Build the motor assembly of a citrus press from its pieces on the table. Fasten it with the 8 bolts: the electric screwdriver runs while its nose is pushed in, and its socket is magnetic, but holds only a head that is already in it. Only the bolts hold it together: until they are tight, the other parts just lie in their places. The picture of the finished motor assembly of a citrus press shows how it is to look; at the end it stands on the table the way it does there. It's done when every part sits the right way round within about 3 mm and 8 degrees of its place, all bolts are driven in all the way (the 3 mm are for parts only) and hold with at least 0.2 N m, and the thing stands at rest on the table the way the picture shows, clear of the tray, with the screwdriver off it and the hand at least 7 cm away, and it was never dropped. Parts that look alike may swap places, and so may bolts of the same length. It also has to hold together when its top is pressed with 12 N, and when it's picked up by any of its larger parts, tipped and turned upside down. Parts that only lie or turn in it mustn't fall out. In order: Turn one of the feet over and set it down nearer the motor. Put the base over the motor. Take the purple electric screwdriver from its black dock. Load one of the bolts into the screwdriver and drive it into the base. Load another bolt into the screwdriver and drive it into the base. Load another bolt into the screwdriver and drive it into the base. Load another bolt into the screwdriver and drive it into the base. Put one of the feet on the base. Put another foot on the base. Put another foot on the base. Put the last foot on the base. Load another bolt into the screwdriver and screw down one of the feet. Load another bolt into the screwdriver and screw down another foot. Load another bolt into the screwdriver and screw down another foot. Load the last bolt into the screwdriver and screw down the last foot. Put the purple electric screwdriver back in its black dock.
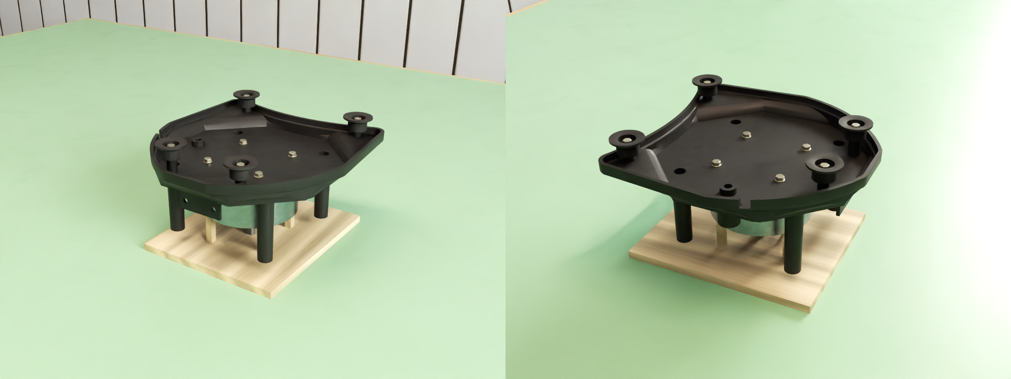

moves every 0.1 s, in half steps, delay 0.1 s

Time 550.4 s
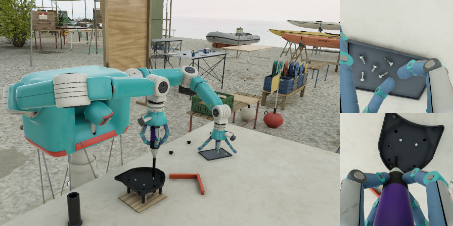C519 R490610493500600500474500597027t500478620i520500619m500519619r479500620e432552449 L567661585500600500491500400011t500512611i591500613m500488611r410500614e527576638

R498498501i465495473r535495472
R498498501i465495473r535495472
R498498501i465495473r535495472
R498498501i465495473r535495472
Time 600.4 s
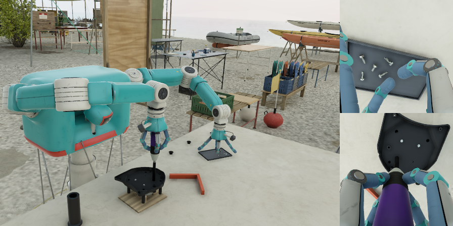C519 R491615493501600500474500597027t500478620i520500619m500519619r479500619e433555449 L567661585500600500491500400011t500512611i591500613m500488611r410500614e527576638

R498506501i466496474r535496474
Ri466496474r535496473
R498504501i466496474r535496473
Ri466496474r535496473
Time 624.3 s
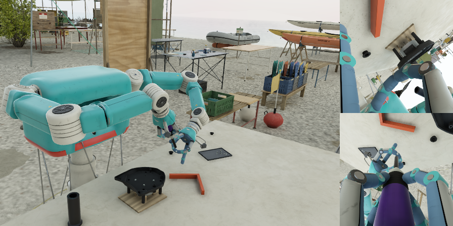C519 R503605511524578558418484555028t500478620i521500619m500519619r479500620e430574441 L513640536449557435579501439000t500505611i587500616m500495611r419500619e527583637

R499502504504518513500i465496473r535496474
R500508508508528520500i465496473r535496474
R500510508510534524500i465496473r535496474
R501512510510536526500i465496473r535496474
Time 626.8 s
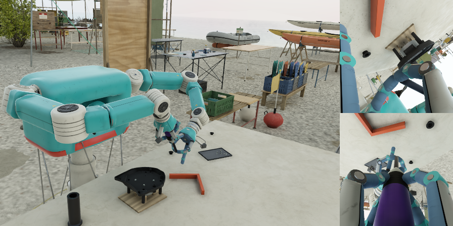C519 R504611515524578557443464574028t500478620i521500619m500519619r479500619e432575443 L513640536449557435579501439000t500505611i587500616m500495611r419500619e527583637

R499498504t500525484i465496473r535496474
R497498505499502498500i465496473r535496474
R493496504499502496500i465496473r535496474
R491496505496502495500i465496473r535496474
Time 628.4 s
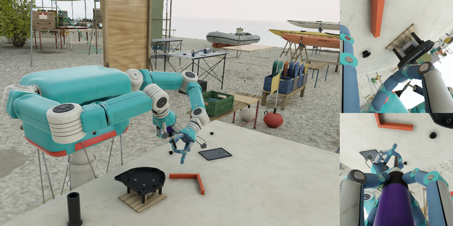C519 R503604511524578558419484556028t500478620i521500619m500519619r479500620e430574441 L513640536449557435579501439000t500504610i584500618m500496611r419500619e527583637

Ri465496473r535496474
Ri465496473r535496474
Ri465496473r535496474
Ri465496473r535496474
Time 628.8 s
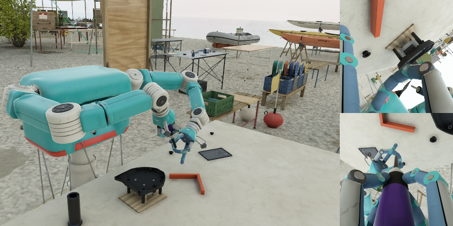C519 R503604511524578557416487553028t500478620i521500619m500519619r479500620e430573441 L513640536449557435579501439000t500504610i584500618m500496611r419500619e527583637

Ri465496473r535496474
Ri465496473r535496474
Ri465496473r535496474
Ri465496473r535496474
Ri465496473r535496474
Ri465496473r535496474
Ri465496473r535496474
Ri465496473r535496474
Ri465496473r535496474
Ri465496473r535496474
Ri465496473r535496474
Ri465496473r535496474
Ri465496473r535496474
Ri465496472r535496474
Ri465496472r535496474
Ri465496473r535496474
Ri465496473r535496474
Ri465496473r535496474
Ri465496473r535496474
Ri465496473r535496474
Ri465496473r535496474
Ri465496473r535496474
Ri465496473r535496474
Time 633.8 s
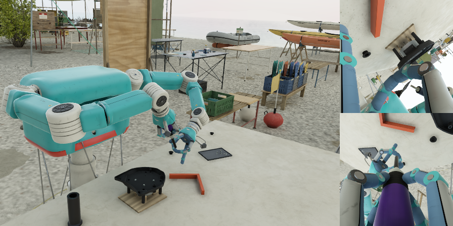C519 R503604511524578557417487553028t500478620i520500619m500519619r479500620e430573441 L513640536449557435579501439000t500504610i586500617m500496611r419500619e527583637

Ri465496473r535496474
Ri465496473r535496474
Ri465496472r535496474
Ri465496472r535496474
Ri465496473r535496474
Ri465496473r535496474
Ri465496472r535496474
Ri465496472r535496474
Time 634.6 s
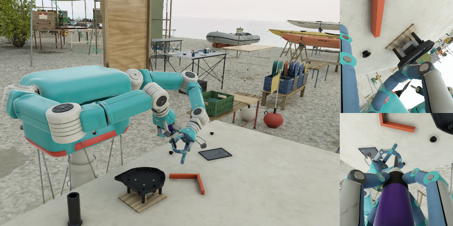C519 R503604511524578557417487553028t500478620i520500619m500519619r479500620e430573441 L513640536449557435579501439000t500504610i586500617m500496611r419500619e527583637

Ri465496473r535496474
Ri465496473r535496474
Ri465496472r535496474
Ri465496472r534496474
Ri465496473r535496475
Ri465496473r535496475
Ri465496472r535496474
Ri465496473r535496474
Ri465496473r535496474
Ri465496473r535496474
Ri465496473r535496474
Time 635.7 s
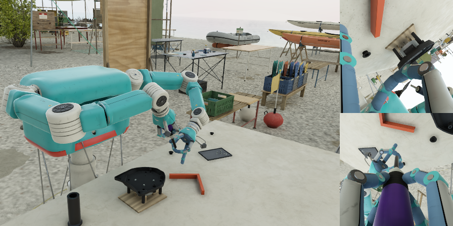C519 R503604511524578557417487553028t500478620i520500619m500519619r479500620e430573441 L513640536449557435579501439000t500504610i586500617m500496611r419500619e527583637

Ri465496473r535496474
Ri465496473r535496474
Ri465496473r535496474
Ri465496473r535496474
Ri465496473r535496474
Ri465496473r535496474
Ri465496473r535496474
Ri465496473r535496474
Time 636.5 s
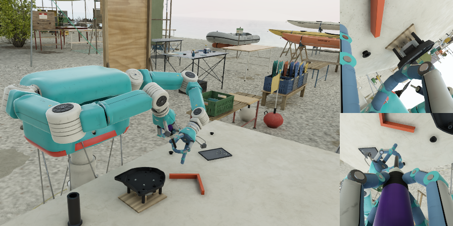C519 R503604511524578557417487553028t500478620i520500619m500519619r479500620e430573441 L513640536449557435579501439000t500504610i586500617m500496611r419500619e527583637

Ri465496473r535496474
Ri465496473r535496474
Ri465496473r535496474
Ri465496473r535496474
Ri465496473r535496474
Ri465496473r535496474
Ri465496473r535496474
Ri465496473r535496474
Ri465496473r535496474
Ri465496473r535496474
Ri465496473r535496474
Ri465496473r535496474
Ri465496473r535496474
Ri465496473r535496474
Ri465496473r535496474
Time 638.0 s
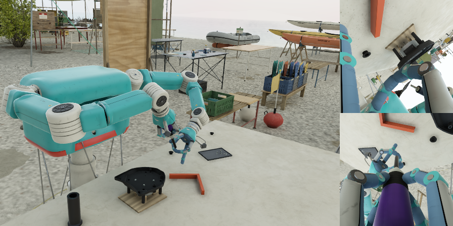C519 R503604511524578557417487553028t500478620i520500619m500519619r479500620e430573441 L513640536449557435579501439000t500504610i586500617m500496611r419500619e527583637

Ri465496473r535496474
Ri465496473r535496474
Ri465496473r535496474
Ri465496473r535496474
Ri465496473r535496474
Ri465496473r535496474
Ri465496473r535496474
Ri465496473r535496474
Ri465496473r535496474
Ri465496473r535496474
Ri465496473r535496474
Ri465496473r535496474
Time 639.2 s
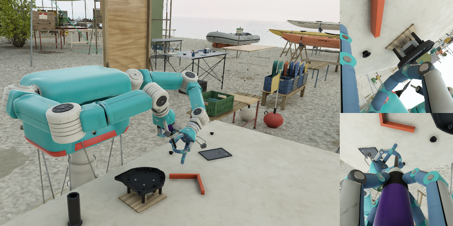C519 R503604511524578557417487553028t500478620i520500619m500519619r479500620e430573441 L513640536449557435579501439000t500504610i586500617m500496611r419500619e527583637

Ri465496473r535496474
Ri465496473r535496474
Ri465496473r535496474
Ri465496473r535496474
Ri465496473r535496474
Ri465496473r535496474
Ri465496473r535496474
Ri465496473r535496474
Ri465496473r535496474
Ri465496473r535496474
Ri465496473r535496474
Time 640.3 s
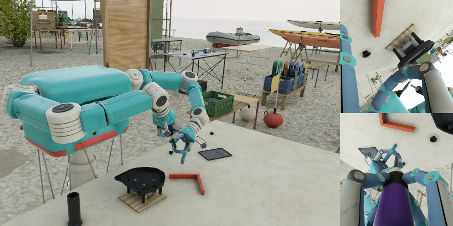C519 R503604511524578557417487553028t500478620i520500619m500519619r479500620e430573441 L513640536449557435579501439000t500504610i586500617m500496611r419500619e527583637

Ri465496473r535496474
Ri465496473r535496474
Ri465496473r535496474
Ri465496473r535496474
Ri465496473r535496474
Ri465496473r535496474
Ri465496473r535496474
Ri465496473r535496474
Ri465496473r535496474
Ri465496473r535496474
Ri465496473r535496473
Ri465496473r535496473
Ri465496473r535496474
Ri465496473r535496474
Ri465496473r535496473
Ri465496473r535496473
Ri465496473r535496473
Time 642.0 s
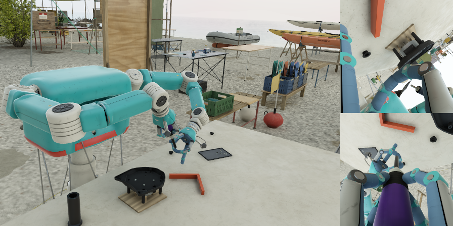C519 R503604511524578557417487553028t500478620i520500619m500519619r479500620e430573441 L513640536449557435579501439000t500504610i586500617m500496611r419500619e527583637

Ri465496473r535496474
Ri465496473r535496473
Ri465496473r535496473
Ri465496473r535496473
R492492500497506503500i465496473r535496473 L502492508
R482488497490514509500i465496473r535496473 L510482518i502500498
R468482491477530520500i465496473r535496473 L509482543508500493500t500499499i503500498m500503497r498500499
R453478485463546530500i465496473r535496473 L502490573520500483500t500500499i507500495m500502499r492500495
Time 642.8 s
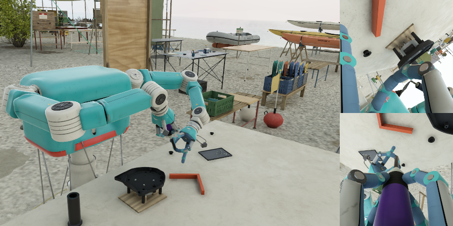C519 R499603509524584548424485564028t500478620i520500619m500519619r479500620e429567441 L515638540450559437579501439000t500504610i586500617m500496611r418500619e526580640

R442476482456556539500i465496473r535496473 L491498591530500476500t500508501i506500495m500492500r487500491
R440474481454562542500i465496473r535496473 L485506599535500472500t500509501i508500493m500491500r488500491
R443490480457556537500i465496473r535496473 L484512602539500469500t500508501i507500494m500491500r494500495
R448514481465546530500i465496473r535496473 L482514602539500469500t500508501i508500494m500491501r496500497
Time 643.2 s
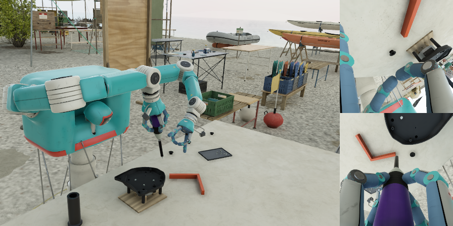C519 R487600504510599510461495592028t500478620i520500619m500519619r479500620e430548448 L513641561465582454579500439011t500512611i591500613m500488611r406500610e518566650

R460532485477530522500i465496473r535496473 L480514603539500471500t500507500m500492500
R478538490490514509500i465496473r535496473 L480514603539500471500t500512500i502500498m500487500
R492528496i465496473r535496473 L485514578532502475500i501500499r499500499
R496512499i465496473r535496473 L492514540521502485500
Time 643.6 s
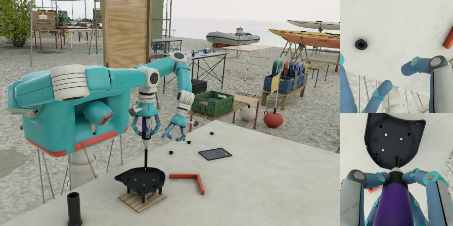C519 R482607502502600499475502597028t500478620i520500619m500519619r479500620e431548450 L509644581481595476579500439031t500523611i596500608m500478611r405500610e510559657

Rt500524485i465496473r535496473 L497512516512500492500
R501498502i465496473r535496473 L499512509508500493500
Ri465496473r535496473 L497510509508500493500
R498498501i465496473r535496473 L497510509508500493500
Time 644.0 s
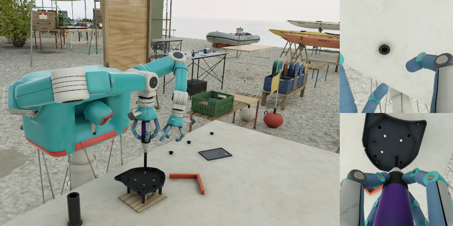C519 R481609502502600499474501597028t500478620i520500619m500519619r479500620e431549450 L509648585489598486579500439040t500527611i596500608m500473611r405500610e512561656

Ri465496473r535496473 L499512509509500495500
R498498501i465496473r535496473 L499512509509500495500e508524500
Ri465496473r535496473 L496512508508502493500e506538505
R499496503i465496473r535496473 L494512508508502493500e499552511
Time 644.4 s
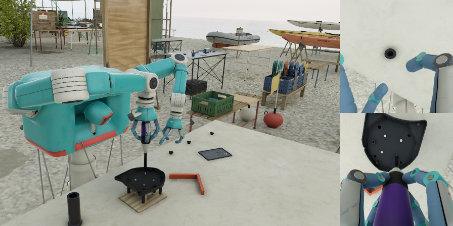C519 R481609501502600499474501597028t500478620i520500619m500519619r479500620e431549450 L509651587493599492579501438040t500527611i596500608m500473611r405500610e513566656

R498496501i465496473r535496473 L498512507508500493500e498562513
Ri465496473r535496473 L499520504510498491500e504570505
Ri465496473r535496473 L501524502510498491500
Ri465496473r535496473 L497516499
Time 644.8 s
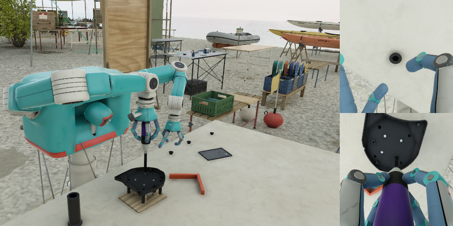C519 R481609501502600499474502597028t500478620i520500619m500519619r479500620e431550449 L508655588498600498579501439040t500527611i596500608m500473611r405500610e514579657

Ri465496473r535496473
Ri465496473r535496473
Ri465496473r535496473
Ri465496473r535496473
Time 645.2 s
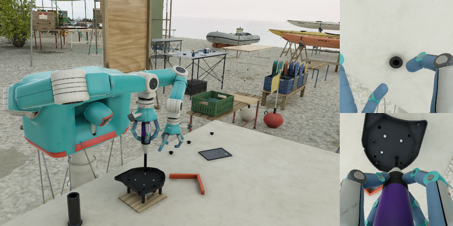C519 R481610501502600499474501597028t500478620i520500619m500519619r479500620e431550449 L508657588499600500579501439040t500527611i596500608m500473611r405500610e514580656

Ri465496473r535496473
Ri465496473r535496473
Ri466496473r535496473
Ri466496473r535496473
Ri465496473r535496473
Ri466496473r535496473
Ri466496473r535496473
Ri466496473r535496473
Ri466496473r535496473
Ri466496473r535496473
Ri466496473r535496473
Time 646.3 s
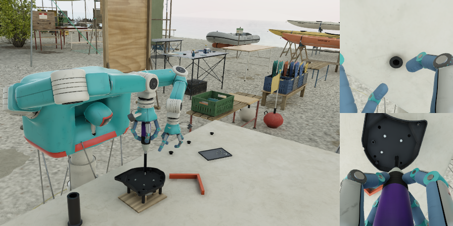C519 R481610501502600499474501597028t500478620i520500619m500519619r479500620e431550449 L509657588499600500579501439040t500527611i596500608m500473611r405500610e514580656

Ri466496473r535496473
Ri466496473r535496473
Ri466496473r535496473
Ri466496473r535496473
Ri466496473r535496473
Ri466496473r535496473
Ri466496473r535496473
Ri466496473r535496473
Ri466496473r535496473
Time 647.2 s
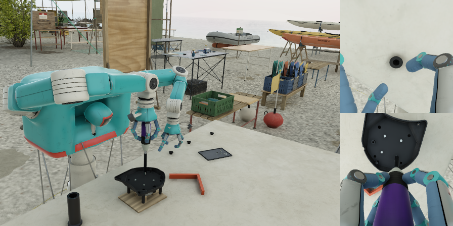C519 R481610501502600499474501597028t500478620i520500619m500519619r479500620e431550449 L508657588499600500579501439040t500527611i596500608m500473611r405500610e514580656

Ri466496473r535496473
Ri466496474r535496473
Ri466496474r535496473
Ri466496474r535496473
Ri466496473r535496473
Ri466496474r535496473
Ri466496474r535496473
Ri466496474r535496473
Ri466496474r535496473
Ri466496474r535496473
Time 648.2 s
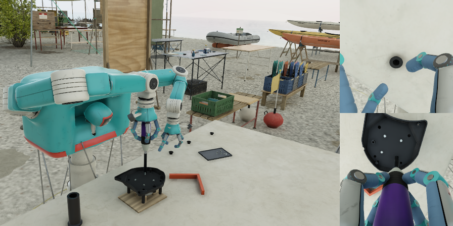C519 R481610501502600499474501597028t500478620i520500619m500519619r479500620e431550449 L508657588499600500579501439040t500527611i596500608m500473611r405500610e514580656

Ri466496474r535496473
Ri466496474r535496473
Ri466496474r535496473
Ri466496474r535496473
Ri466496474r535496473
Ri466496474r535496473
Ri466496474r535496473
Ri466496474r535496473
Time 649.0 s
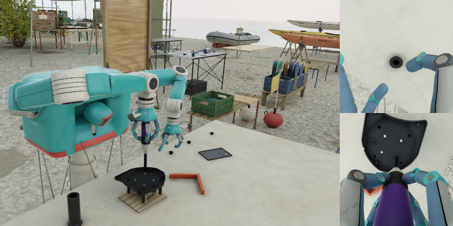C519 R481610501502600499474501597028t500478620i520500619m500519619r479500620e431550449 L508657588499600500579501439040t500527611i596500608m500473611r405500610e514580656

Ri466496474r535496473
Ri466496474r535496473
Ri466496474r535496473
Ri466496473r535496472
Ri466496473r535496472
Ri466496473r535496472
Ri466496474r535496473
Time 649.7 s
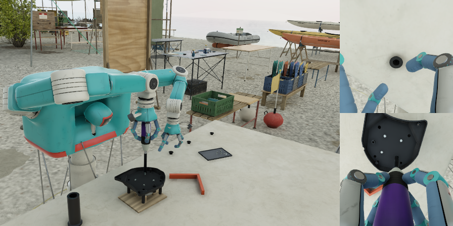C519 R481610501502600499474501597028t500478620i520500619m500519619r479500620e431550449 L508657588499600500579501439040t500527611i596500608m500473611r405500610e514580656

Ri466496474r535496473
Ri466496473r535496472
Ri466496473r535496472
Ri466496473r535496472
Ri466496474r535496473
Ri466496474r535496473
Ri466496474r535496472
Ri466496474r535496472
Ri466496473r535496472
Ri466496473r535496472
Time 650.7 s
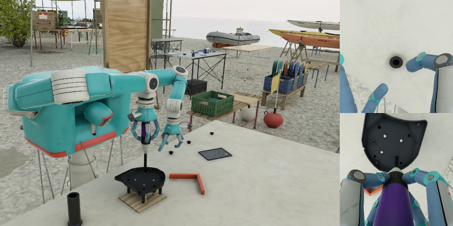C519 R481610501502600499474501597028t500478620i520500619m500519619r479500620e431550449 L508657588499600500579501439040t500527611i596500608m500473611r405500610e514580656

Ri466496474r535496472
Ri466496474r535496472
Ri466496474r535496472
Ri466496473r535496472
R499496503i466496473r535496472
Ri466496474r535496472
R501496502i466496474r535496472
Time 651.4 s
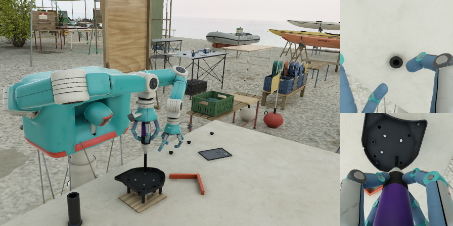C519 R481610502502600499474501597028t500478620i520500619m500519619r479500620e431550450 L508657588499600500579501439040t500527611i596500608m500473611r405500610e514580656

R501498502i466496474r535496472
R499500503i466496474r535496472
Ri466496474r535496472
R498498501i466496474r535496472
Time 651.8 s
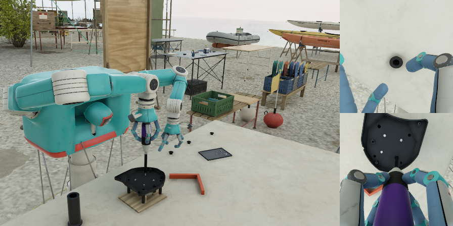C519 R482611502502600499474501597028t500478620i520500619m500519619r479500620e432550450 L508657588499600500579501439040t500527611i596500608m500473611r405500610e514580656

R498498501i466496474r535496472
R499500503i466496474r535496472
Ri466496474r535496472
R501498502i466496474r535496472
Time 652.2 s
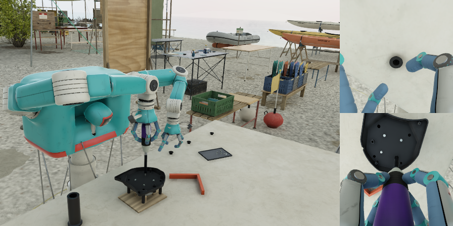C519 R482612502502600499474501597028t500478620i520500619m500519619r479500620e432551450 L508657588499600500579501439040t500527611i596500608m500473611r405500610e514580656

R500496500i466496474r535496472
Ri466496474r535496472
Ri466496474r535496472
Ri466496474r535496472
Ri466496474r535496472
Ri466496474r535496472
Ri466496474r535496472
Ri466496474r535496472
